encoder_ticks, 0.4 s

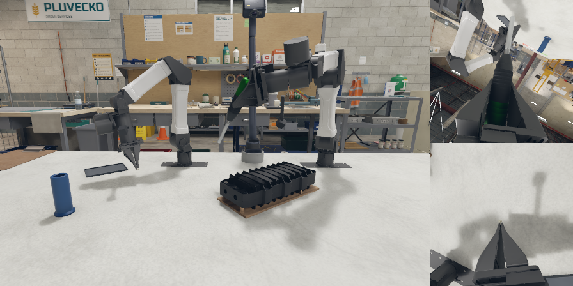R joints -56 -2 129 59 67 96, 275 -427 59, 27 29 -92, 47 -87 -14, 2. L joints 37 14 87 12 24 -7, 330 -96 275, -25 -95 -16, 95 -21 -24, 35. Camera 1019 -143 312, -97 -3 -22, -3 100 0
1412,2021,3512,2722,2810,3142,2,2469,2205,3039,2188,2320,1966,35

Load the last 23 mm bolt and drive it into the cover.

1561,2022,3547,2729,2684,3111,0,2469,2205,3039,2188,2320,1966,25
